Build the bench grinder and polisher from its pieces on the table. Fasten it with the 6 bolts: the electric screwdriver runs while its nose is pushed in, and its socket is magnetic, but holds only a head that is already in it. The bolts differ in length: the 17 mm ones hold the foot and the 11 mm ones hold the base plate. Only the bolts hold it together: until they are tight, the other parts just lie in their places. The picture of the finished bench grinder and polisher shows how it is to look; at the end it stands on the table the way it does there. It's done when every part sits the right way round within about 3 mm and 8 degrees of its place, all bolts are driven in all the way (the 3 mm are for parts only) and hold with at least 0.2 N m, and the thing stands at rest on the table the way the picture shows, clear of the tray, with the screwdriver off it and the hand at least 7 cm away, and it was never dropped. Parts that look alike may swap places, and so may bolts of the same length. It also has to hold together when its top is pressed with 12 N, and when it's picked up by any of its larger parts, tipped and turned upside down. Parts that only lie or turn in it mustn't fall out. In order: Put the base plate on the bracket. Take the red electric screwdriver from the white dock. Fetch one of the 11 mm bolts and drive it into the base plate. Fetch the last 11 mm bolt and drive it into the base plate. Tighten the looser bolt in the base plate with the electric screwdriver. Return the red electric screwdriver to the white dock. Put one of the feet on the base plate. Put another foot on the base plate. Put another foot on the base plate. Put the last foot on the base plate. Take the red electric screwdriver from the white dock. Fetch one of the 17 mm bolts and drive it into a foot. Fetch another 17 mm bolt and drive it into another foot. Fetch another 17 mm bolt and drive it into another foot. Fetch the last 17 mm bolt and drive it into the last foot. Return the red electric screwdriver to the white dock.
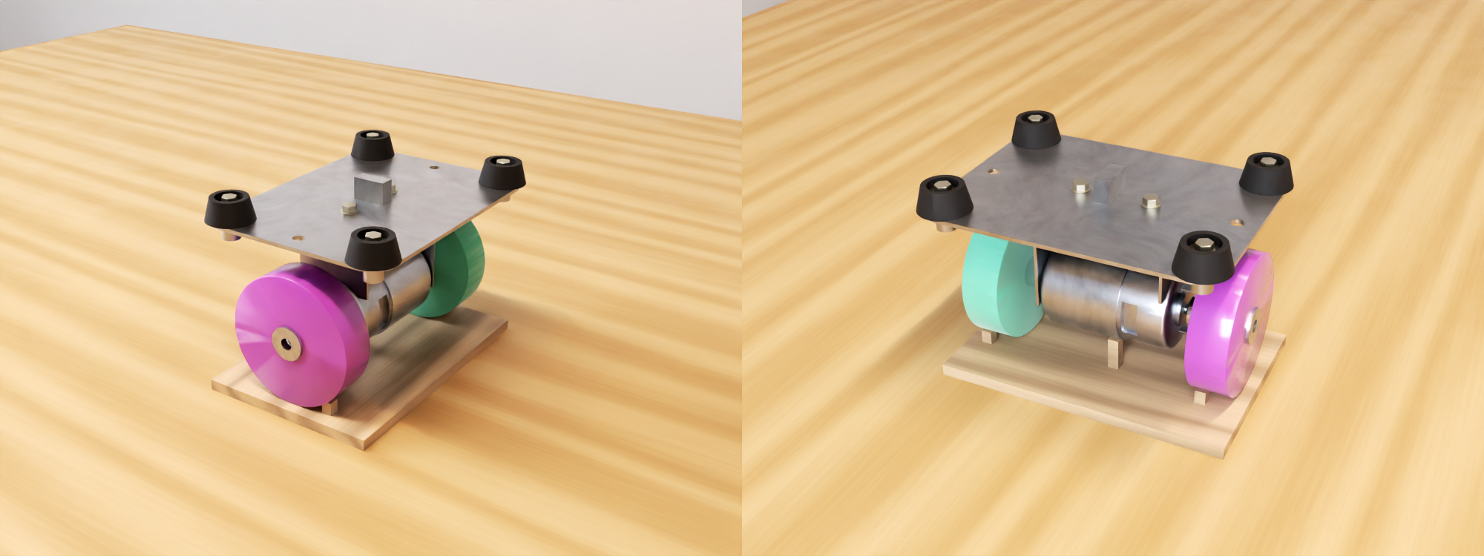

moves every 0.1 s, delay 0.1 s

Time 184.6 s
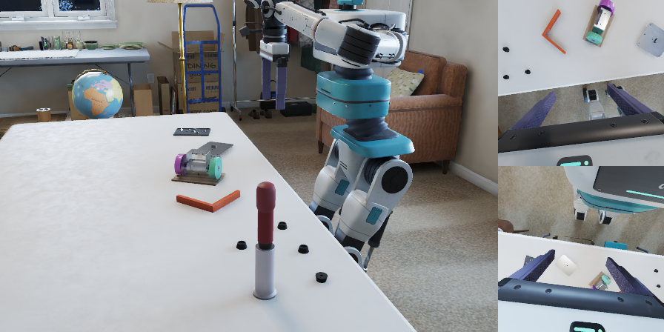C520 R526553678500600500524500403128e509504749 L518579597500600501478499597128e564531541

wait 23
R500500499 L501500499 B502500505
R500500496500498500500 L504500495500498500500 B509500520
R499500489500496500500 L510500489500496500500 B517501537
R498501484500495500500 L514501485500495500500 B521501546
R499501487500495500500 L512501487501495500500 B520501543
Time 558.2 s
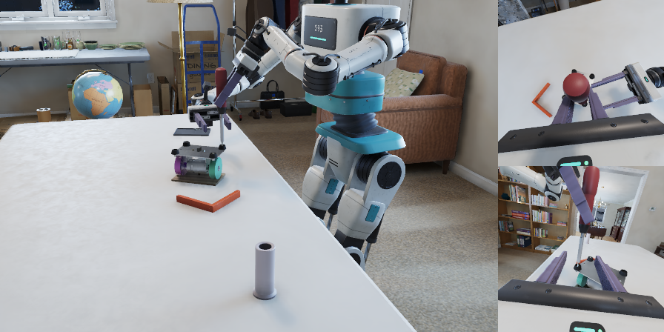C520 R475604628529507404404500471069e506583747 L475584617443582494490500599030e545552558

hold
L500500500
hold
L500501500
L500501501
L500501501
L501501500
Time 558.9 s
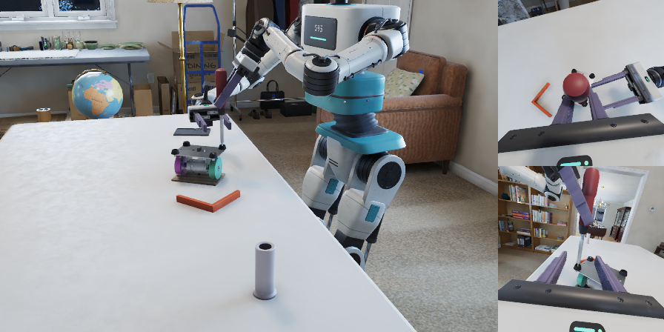C520 R475604628529507404404500471069e506583747 L475585617443582494489500599030e545552558

L501502499
L501502499
L501501500
L500501501
hold
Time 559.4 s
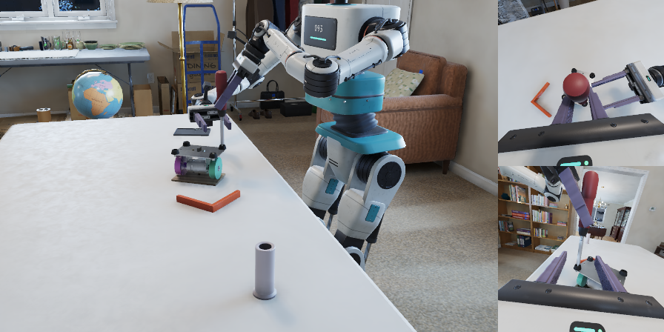C520 R475604628529507404404500471069e506583747 L475586617443582494489500599030e545553557

L501499500
hold
hold
L500499500
hold
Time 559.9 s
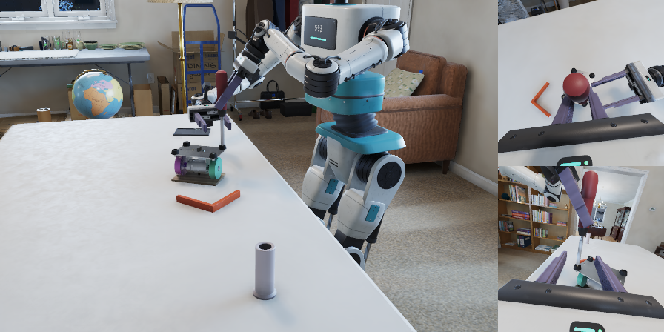C520 R475604628529507404404500471069e506583747 L475586617443582495489499599030e546553557

hold
hold
hold
L500500500
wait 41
L500501500
L500503500
L500504500
L500504500
L500504500
L500504500
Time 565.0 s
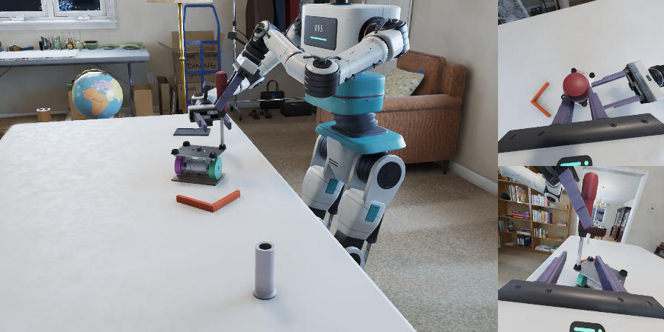C520 R475604628529507404404500471069e506583747 L475586617443582494490500599030e546553558

hold
hold
hold
hold
Le501515506
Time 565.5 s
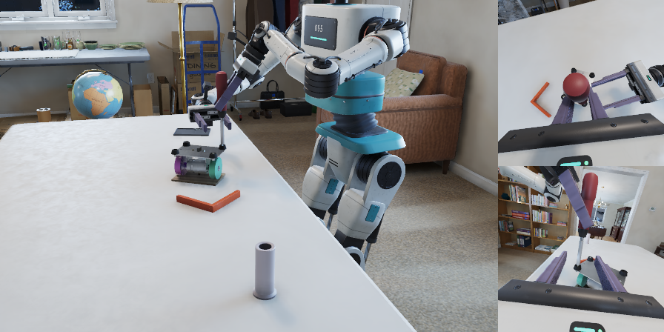C520 R475604628529507404404500471069e506583747 L475587617443582494490500599030e546553558

L500504500
L500505500
hold
hold
hold
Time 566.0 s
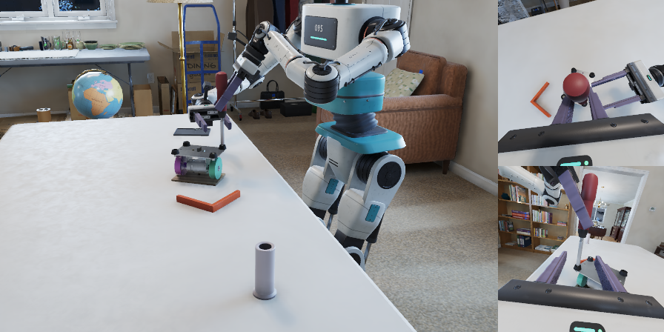C520 R475604628529507404404500471069e506583747 L475587617443582494489500599030e546557559

L500505500
hold
hold
hold
L500505500
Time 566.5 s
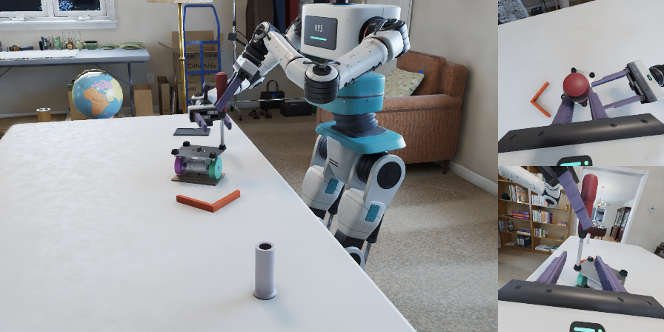C520 R475604628529507404404500471069e506583747 L475587617443582494489500599030e546557559

hold
hold
R498499504
R496497511
R494497519500500501503 L500505500
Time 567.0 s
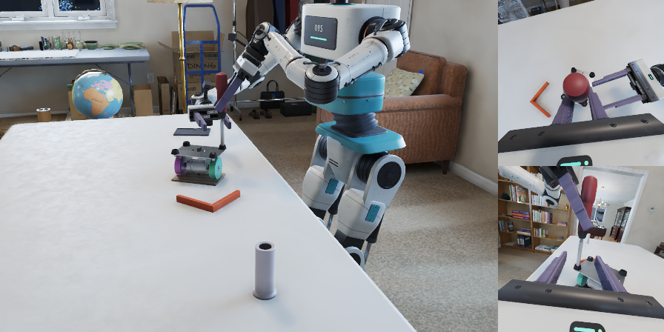C520 R475604630529507404404500471069e506583747 L475588617443582494489500599030e546557559

R492498526500499504500
R492499530501497510494
R493503532502495518500
R494506532502493525487
R493509531502492529500 L500505500
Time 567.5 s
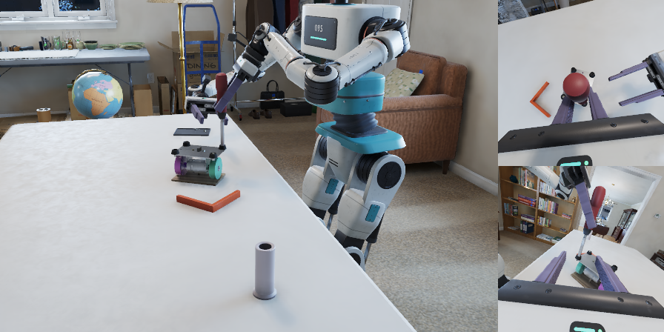C520 R472603643531514406407485467072e507578755 L475588617443582494489500599030e546557559

R493511531502491530484
R494511531502490530500
R495511532502489530496e501485515
R495510532502487529500 L500505500
R495510532502485528495
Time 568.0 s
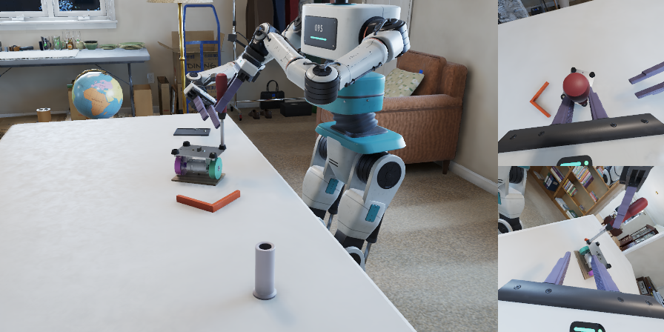C520 R469609661532537413436440452051e508571764 L475588617443582494489500599030e546557559

R495511532502484528500
R495511533502483527496
R495511533503482526500 L500505500
R494510534503481526496
R494510534503479525500
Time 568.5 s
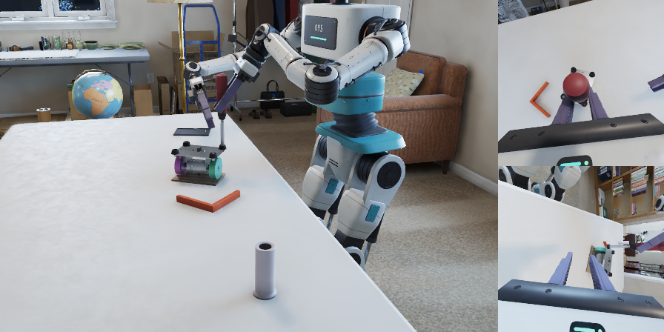C520 R467615681531560426498423436038e509566769 L475588617443582494489500599030e546558559

R494510535503478523496
R494510534503478523500 L500505500
R494510533503477522496
R494509533503476520500
R494508534504475519495
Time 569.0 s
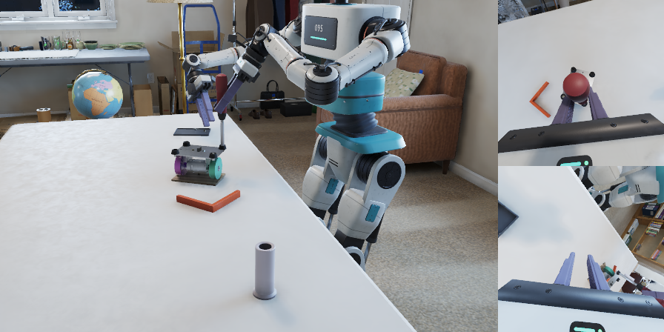C520 R465620699529576442551437442030e511561773 L475588617443582494489500599030e546558559

R494509535505473518500
R494509534505472517496 L500505500
R494508533504473516500
R493508534504472515496e502489506
R493508535505471513500
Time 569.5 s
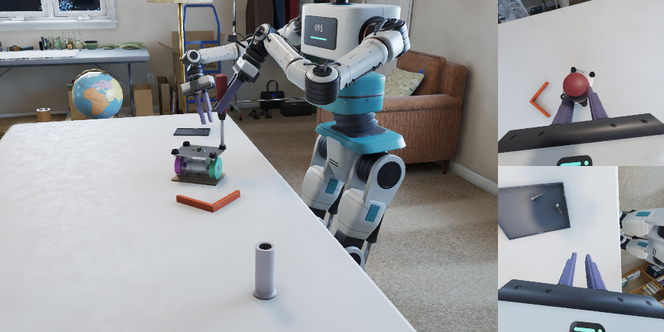C520 R461625720524590464593468480017e512557776 L475589617443582494489500599030e546558559

R493508535506471512496
R494510534506470510500
R495511531506472509500
R494511528505476508500
R496513521504482506500
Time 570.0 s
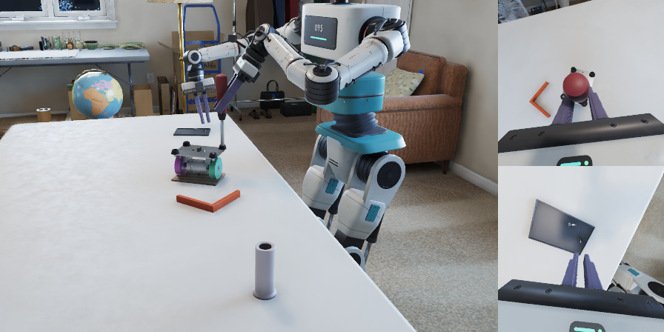C520 R458630738518597486594487531013e513553778 L475589617443582494489500599030e546558559

R497516511503490503500
R499514504501496502503
R499509501500499501500
R499505500
hold
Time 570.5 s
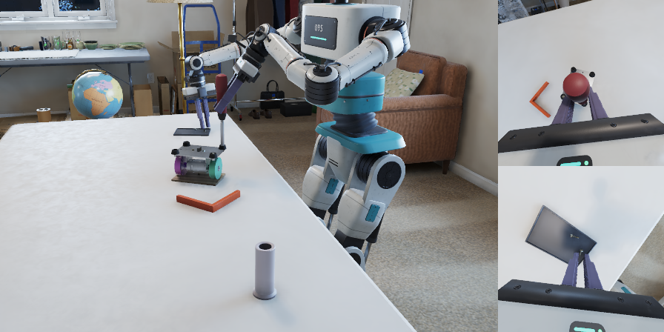C520 R457637743515598491590490543013e514554779 L475589617443582494489500599030e546558559

R500501499500500500503
R500500500500500500496
R500500500
hold
hold
hold
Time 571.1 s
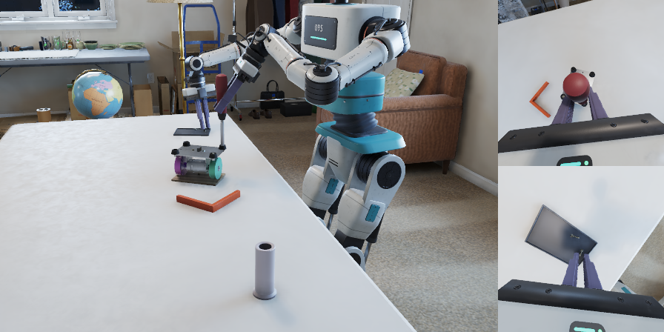C520 R457637743515598491590490543012e514554778 L475589617443582494489500599030e546558559

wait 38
R499502500
R499505499
R499507498
R499507499
R500506500
R500505500
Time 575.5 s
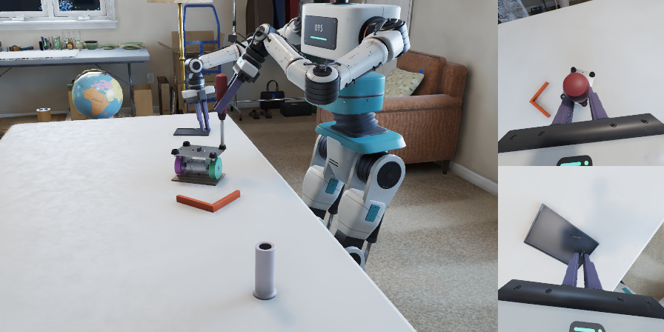C520 R457640742515598491590490543012e513555778 L475589617443582494489500599030e546558559

hold
hold
R500501499500500500497
R500501499500500500505
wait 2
R500501500500500500497
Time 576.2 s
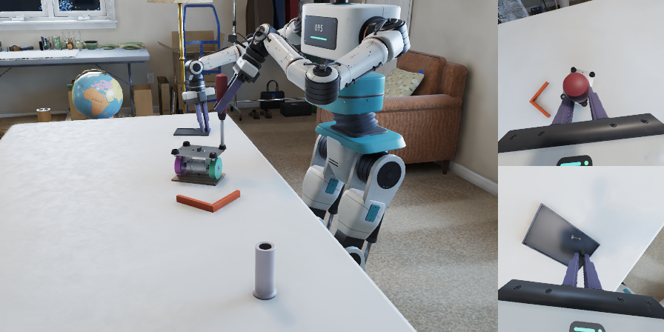C520 R457641742515599491590490543011e513556777 L475589617443582494489500599030e546558559

hold
hold
hold
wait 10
R499500500
R499494500 L500503500
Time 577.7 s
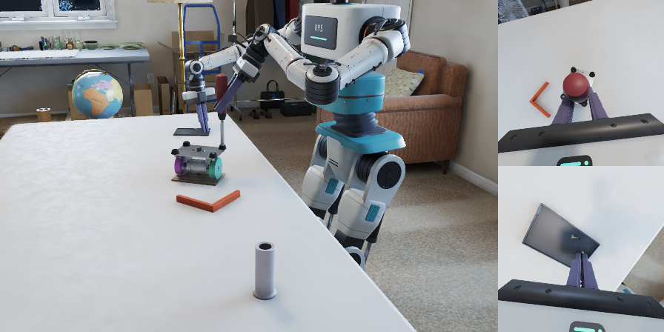C520 R457641742515599491590491543003e513556777 L475589617443582494489500599030e546558559

R500486499500500499500 L500501500
R500481495499505498500 L500499500
R499480489498510497500 L500497500
R498482480497518495500 L500492501
R498486472496525492500 L499484501
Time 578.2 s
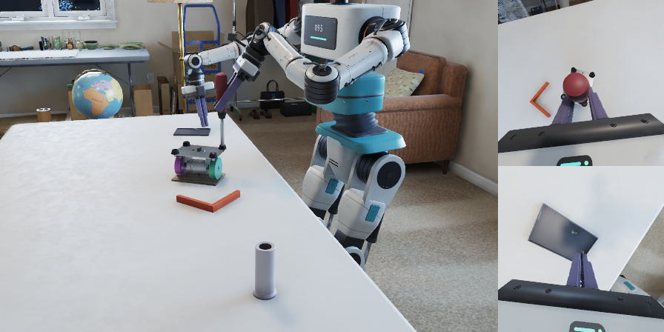C520 R456633740516598489592489536003e513554778 L475588617443582494489500599030e546557559

R499490468495528490500 L495477502
R498491466495529490500 L489476503
R497493465495530489500 L478478505
R497493465495530488500 L468480509
R497492466496529486500 L461481511
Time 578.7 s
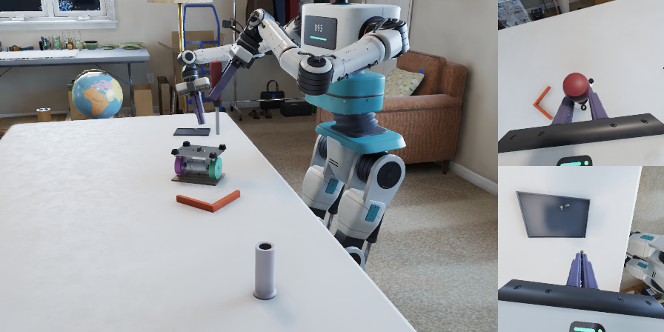C520 R455627722523592469595472487003e508559772 L470577619443582494490500599030e541551563

R497491466496528484500e491506489 L459481512
R497491466496528484500 L461483511e483481524
R498491466497527483500 L465485510
R498490466497526481500 L475488507
R497490466497525480500 L486493504
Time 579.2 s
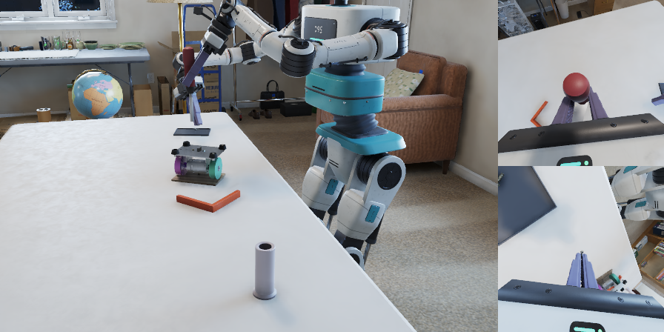C520 R453622703527582449563445446003e504563767 L449569625444583494489500599030e531542577

R498491466497524479500 L494496501
R498491466498524478500 L498498501
R497491466498523477500
R497490466498522477500
R497489466498521476500
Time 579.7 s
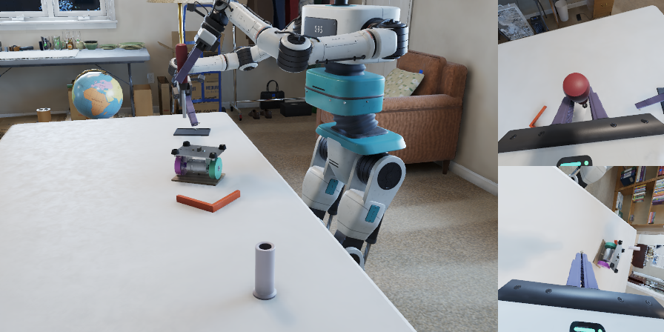C520 R452617686530568433513428432003e501568758 L445567627443582494490500599030e530540580

R496489466498519474500
R496490466498518473500
R497490466498518473500e496504483
R497489467498517473500
R497489468499515472500
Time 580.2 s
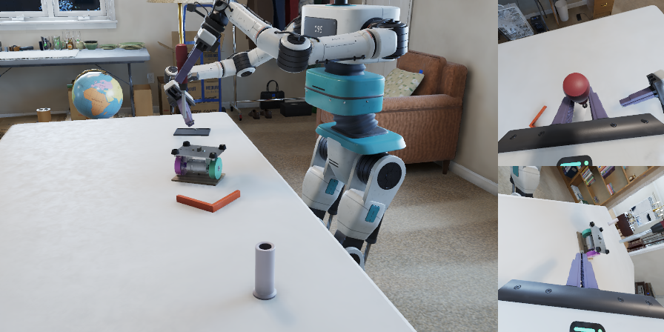C520 R449611665532547418447437444003e497572749 L445567627443582494490500599030e530540579

R496489467499513470500
R496489467498512470500
R497490467498511471500
R498490468499510473500
R500494468499507479500
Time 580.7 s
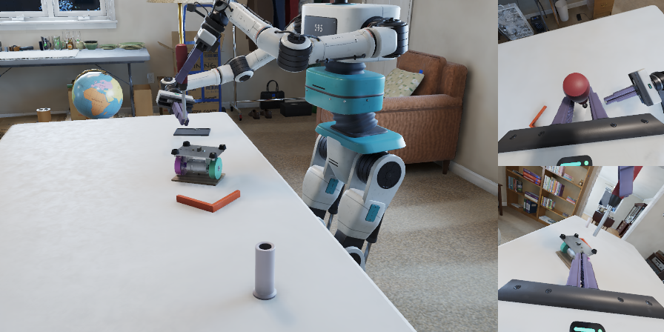C520 R447606649531528409412472461003e495575736 L445567627443582494489500599030e530540579

R502499469499505485500
R505502471499503492500
R507504475
R506503482
R504502490
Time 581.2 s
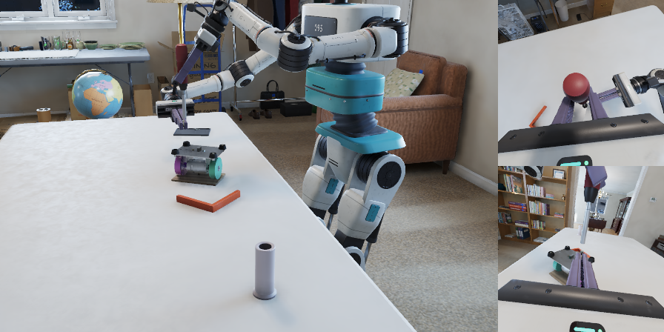C520 R448604630529516406404500470003e495578726 L445567627443582494490500599030e530540579

R502501496
hold
hold
hold
hold
R500500500
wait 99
L500502500
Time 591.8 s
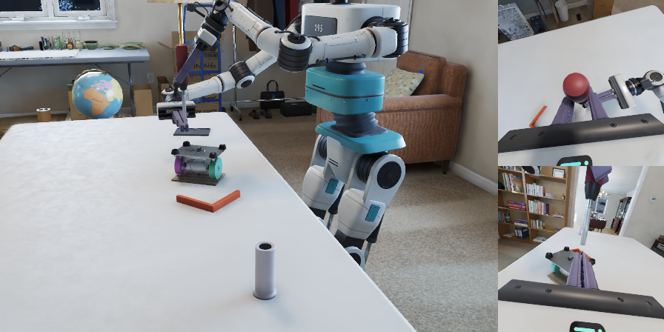C520 R449605628529517406404499471003e495578725 L445567627443582494490500599030e530540579

L500506501
L500507501
R500499500 L500506501
L500504500
L500502500
